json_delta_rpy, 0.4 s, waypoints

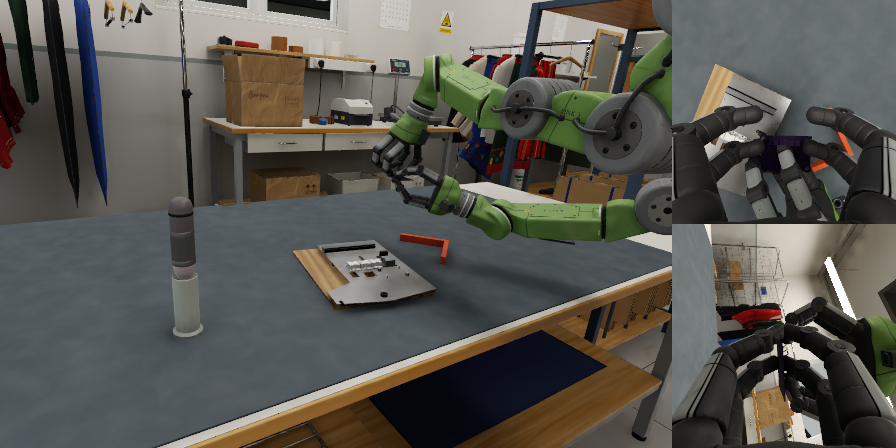R 645 153 202, 69 67 29, -23 -19 96, 0, tips 18 -5 146, 18 6 146, -18 0 144, -18 -12 145. L 687 150 206, 33 17 -93, 25 -96 -9, 38, tips 18 27 131, 18 -27 130, -18 -27 130, -18 27 131. Base. Camera -127 801 404, 81 -50 -31, -51 -86 6

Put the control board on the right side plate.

{"right": {"position": {"x": -0.1, "y": 0.1, "z": 0.1}, "rotation": {"roll": 0.0, "pitch": -0.1, "yaw": 0.0}, "thumb": {"thumb_x": 0.0, "thumb_y": 10.8, "thumb_z": -5.5}, "index": {"index_x": 0.0, "index_y": -15.6, "index_z": -8.6}, "middle": {"middle_x": 0.0, "middle_y": -12.0, "middle_z": -6.5}, "ring": {"ring_x": 0.0, "ring_y": 11.8, "ring_z": -5.3}}, "left": {"position": {"x": -0.1, "y": 0.1, "z": -0.2}, "rotation": {"roll": 0.0, "pitch": -0.1, "yaw": 0.0}, "grip": 0.12, "thumb": {"thumb_x": 0.0, "thumb_y": -12.8, "thumb_z": -0.5}, "index": {"index_x": 0.0, "index_y": 11.4, "index_z": 0.7}, "middle": {"middle_x": 0.0, "middle_y": 11.4, "middle_z": 0.7}, "ring": {"ring_x": 0.0, "ring_y": -11.9, "ring_z": 0.0}}, "base": {"forward": 0.0, "left": 0.1, "turn_left": 0.0}}
